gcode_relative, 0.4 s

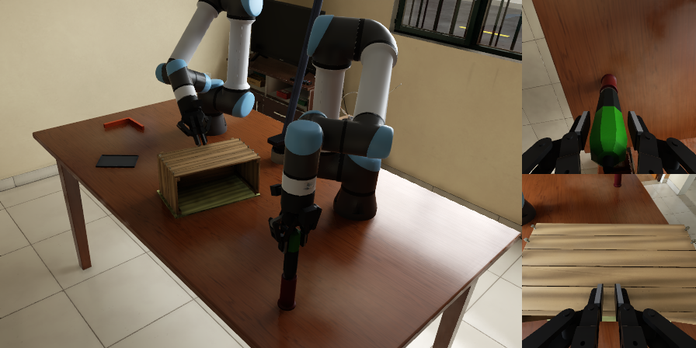R 389 -34 951, 14 69 -71, 98 -19 0, 14. L 562 589 967, 0 0 -100, -98 19 0, 48. Camera 1223 1163 1638, -60 -63 -49, -74 67 4

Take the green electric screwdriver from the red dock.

T2 G91 G1 X0.0 Y0.0 Z0.0 A0.0 B0.0 C0.0 S36.1
